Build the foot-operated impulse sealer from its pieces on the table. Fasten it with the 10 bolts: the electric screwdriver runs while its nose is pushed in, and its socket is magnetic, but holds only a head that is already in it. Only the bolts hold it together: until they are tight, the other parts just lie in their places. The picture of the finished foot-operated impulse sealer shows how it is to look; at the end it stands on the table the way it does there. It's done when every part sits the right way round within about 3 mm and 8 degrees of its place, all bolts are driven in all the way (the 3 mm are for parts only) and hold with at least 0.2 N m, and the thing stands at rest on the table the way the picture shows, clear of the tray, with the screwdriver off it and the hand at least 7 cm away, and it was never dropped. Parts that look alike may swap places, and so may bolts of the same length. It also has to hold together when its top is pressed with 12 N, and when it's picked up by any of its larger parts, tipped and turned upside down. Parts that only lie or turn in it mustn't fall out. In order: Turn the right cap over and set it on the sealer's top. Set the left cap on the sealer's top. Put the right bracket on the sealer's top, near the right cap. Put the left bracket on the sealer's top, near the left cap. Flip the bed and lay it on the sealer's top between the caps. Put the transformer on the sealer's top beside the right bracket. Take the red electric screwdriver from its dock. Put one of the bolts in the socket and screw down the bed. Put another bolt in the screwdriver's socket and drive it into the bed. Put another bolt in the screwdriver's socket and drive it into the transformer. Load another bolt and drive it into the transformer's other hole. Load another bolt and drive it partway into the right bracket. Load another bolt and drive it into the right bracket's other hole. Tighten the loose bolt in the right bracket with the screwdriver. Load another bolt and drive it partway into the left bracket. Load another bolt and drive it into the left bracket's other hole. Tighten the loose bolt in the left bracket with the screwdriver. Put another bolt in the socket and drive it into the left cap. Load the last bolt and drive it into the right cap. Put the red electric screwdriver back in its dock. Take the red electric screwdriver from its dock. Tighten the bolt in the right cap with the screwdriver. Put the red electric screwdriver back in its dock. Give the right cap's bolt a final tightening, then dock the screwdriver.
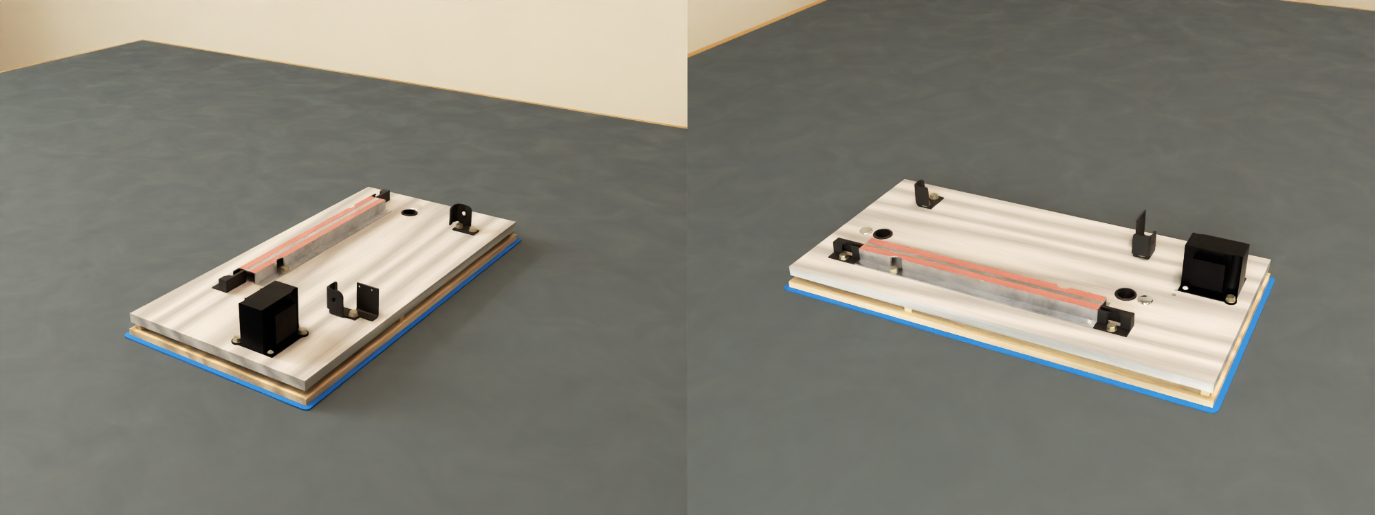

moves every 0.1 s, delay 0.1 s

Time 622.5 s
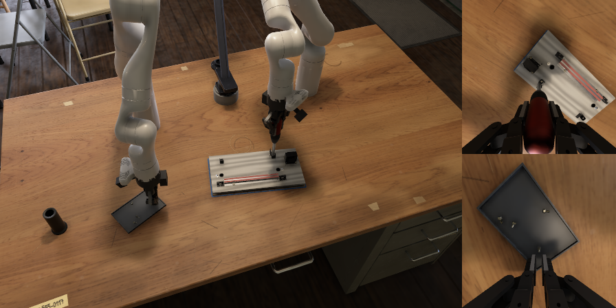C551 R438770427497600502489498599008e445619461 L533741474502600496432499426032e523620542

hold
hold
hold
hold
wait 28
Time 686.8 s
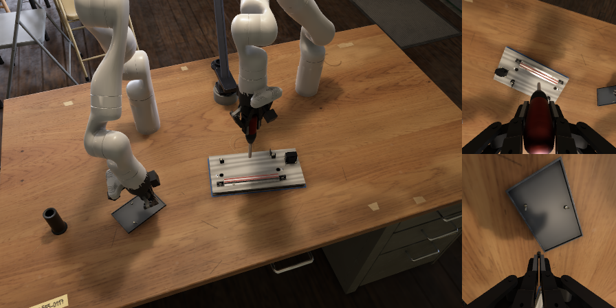C551 R440761420517598514466493594002e428619456 L511715452502600496415499447032e519626531

R513497505499483492500 L500499500
R513497504499483492500
R514497505499483492500
R513497505498483492500
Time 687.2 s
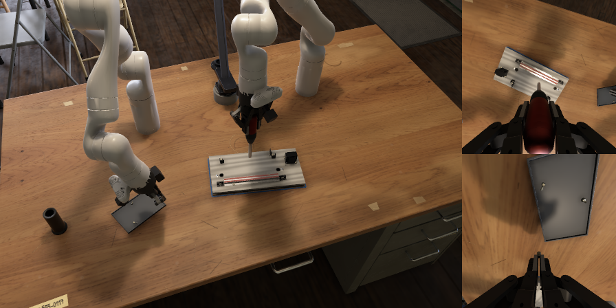C551 R445759422524595518442500582002e423620455 L511715452502600496415499447032e519626531

R514497505498483491500
R512498505498484491500
R512498505497484491500
R513498505496484491500
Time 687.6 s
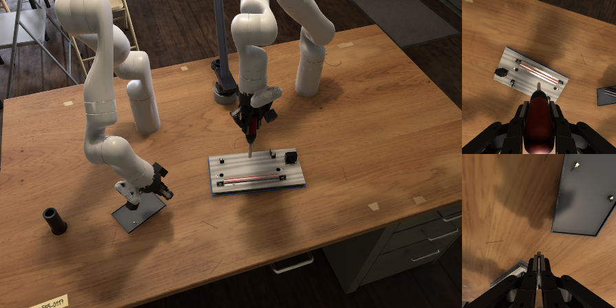C551 R451758424531593521424510565002e418621453 L511715452502600496415499447032e519626531

R513498506497484491500
R513499506497485491500
R512498505496485490500
R513498506496485490500
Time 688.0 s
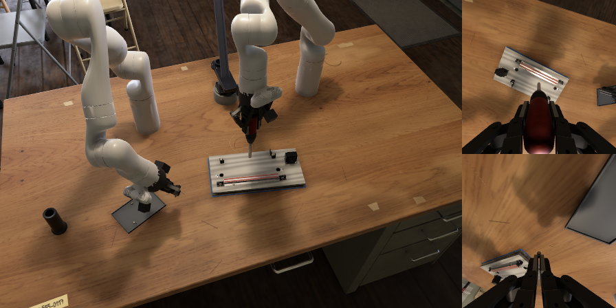C551 R456758426537590524414524544002e414623451 L511715452502600496415499447032e519626531

R513498505496485490500
R514498505495485490500
R513499505495485490500
R513499506495485489500
